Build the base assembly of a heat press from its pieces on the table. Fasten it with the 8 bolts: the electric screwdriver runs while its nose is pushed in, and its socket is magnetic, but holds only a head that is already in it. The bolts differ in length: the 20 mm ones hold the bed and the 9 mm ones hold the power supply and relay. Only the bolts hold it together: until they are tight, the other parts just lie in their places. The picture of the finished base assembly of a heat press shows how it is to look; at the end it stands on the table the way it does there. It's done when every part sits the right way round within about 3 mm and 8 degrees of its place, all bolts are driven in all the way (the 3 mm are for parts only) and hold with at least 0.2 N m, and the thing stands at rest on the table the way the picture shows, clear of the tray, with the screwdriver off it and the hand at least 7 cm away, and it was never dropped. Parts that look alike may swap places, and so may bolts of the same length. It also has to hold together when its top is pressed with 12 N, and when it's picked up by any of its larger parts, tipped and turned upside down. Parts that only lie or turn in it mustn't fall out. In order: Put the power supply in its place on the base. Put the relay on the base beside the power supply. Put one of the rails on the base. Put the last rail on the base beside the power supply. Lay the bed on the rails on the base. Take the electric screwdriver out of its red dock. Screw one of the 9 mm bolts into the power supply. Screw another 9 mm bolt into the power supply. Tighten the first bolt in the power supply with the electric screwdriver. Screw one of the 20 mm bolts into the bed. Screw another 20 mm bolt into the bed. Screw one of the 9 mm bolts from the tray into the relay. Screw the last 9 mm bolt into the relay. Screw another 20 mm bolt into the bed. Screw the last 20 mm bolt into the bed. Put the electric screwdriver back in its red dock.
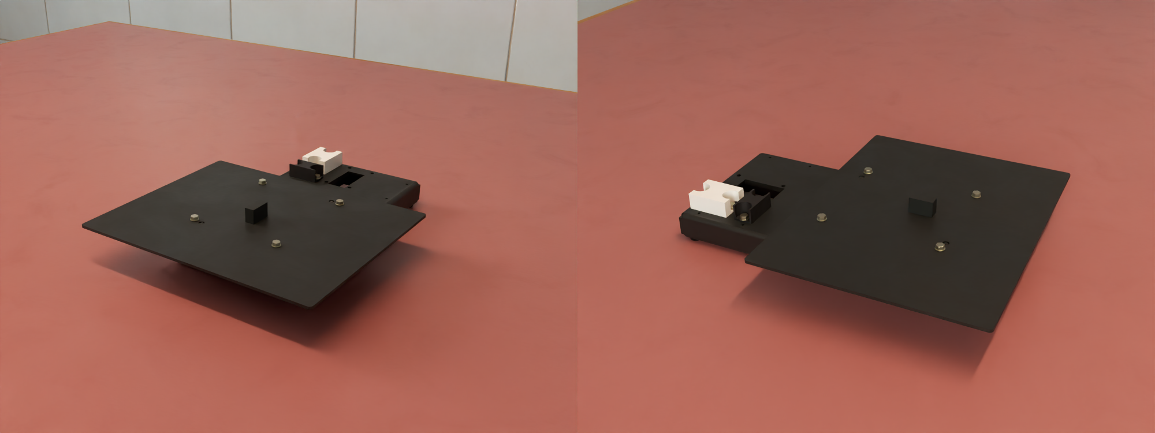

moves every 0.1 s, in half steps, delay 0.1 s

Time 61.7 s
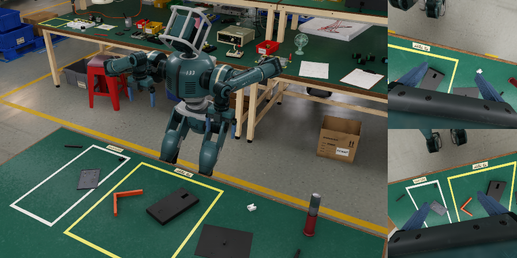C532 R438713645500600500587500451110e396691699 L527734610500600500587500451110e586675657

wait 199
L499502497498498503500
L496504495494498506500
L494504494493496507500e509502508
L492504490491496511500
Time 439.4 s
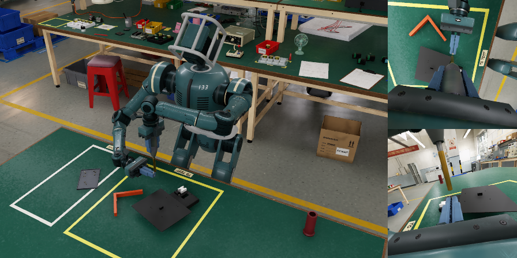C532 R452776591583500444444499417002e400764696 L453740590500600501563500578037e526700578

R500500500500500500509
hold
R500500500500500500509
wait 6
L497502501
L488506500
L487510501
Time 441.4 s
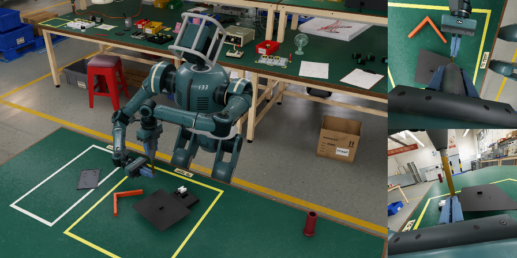C532 R452777591583501444444500417002e399764696 L451744590499600501563499578037e525702578

L502492501
R500494500 L502490501
L502492504
L503494507
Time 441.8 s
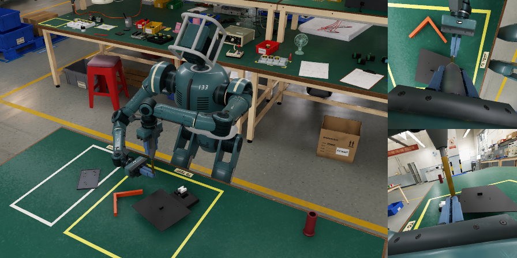C532 R452776591583500444444499417002e399764696 L452742591500600501563500578037e524701578

hold
L502498504
R500502500500500500500
hold
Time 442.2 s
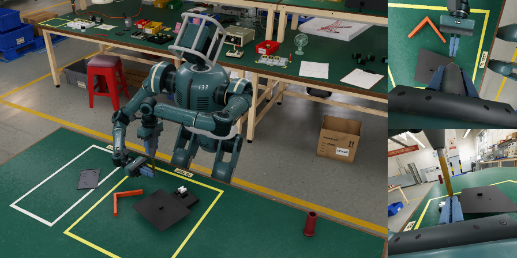C532 R452776591583500444444499417002e399764696 L452742592500600501563500578037e525701578

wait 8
R500500500500500500490 L500498500
L498498499
L498500499
L498504499
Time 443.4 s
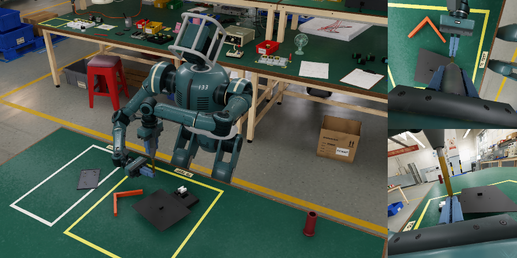C532 R452776591583500444444499417002e399764696 L452742591500600501563500578037e525701578

L500508500
L500512500
L500514500
L501514498
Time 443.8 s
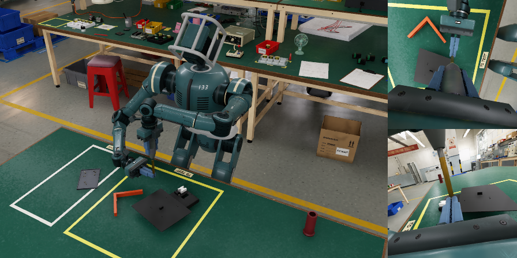C532 R452777591583501444444500417001e399764696 L452744591500600501563499577037e524702578

L501514498
R502492501
L500506500
L500500500
